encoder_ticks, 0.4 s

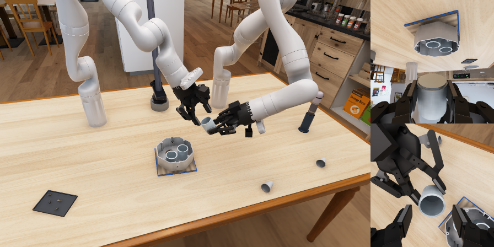R joints 26 22 -18 106 -14 24 0, 438 76 992, 23 49 -84, 54 -78 -31, 61. L joints 0 44 4 93 -50 83 -36, 458 120 946, -35 -75 -55, 91 -42 0, 42. Camera 1028 -170 1438, -76 24 -61, 28 96 2
2342,2296,1839,3250,1886,2323,2053,61,2047,2550,2095,3109,1479,2998,1641,42

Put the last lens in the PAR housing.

2359,2329,1845,3250,1892,2287,2047,61,2047,2550,2095,3109,1479,2998,1641,30
